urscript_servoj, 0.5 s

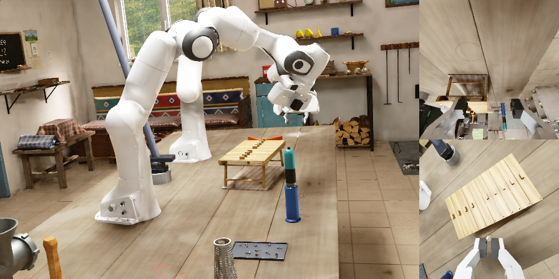R joints 11 32 27 88 12 88 -105, 515 31 260, -58 10 -81, 55 78 -30, 6. L joints -11 8 8 136 33 46 -127, 541 336 164, -6 -42 -91, 99 -14 0, 60. Camera 720 -1784 579, -26 94 -22, 97 24 -9
servoj([0.1952, 0.5573, 0.4737, 1.5434, 0.2076, 1.5351, -1.8339]) # right
rq_move(236) # right
servoj([-0.1893, 0.1375, 0.1336, 2.3754, 0.5813, 0.8091, -2.2121]) # left
rq_move(65) # left

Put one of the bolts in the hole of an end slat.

servoj([0.3287, 0.8559, 0.5235, 1.2664, 0.0860, 1.4785, -2.0715]) # right
rq_move(255) # right
servoj([-0.1896, 0.1379, 0.1336, 2.3751, 0.5824, 0.8097, -2.2131]) # left
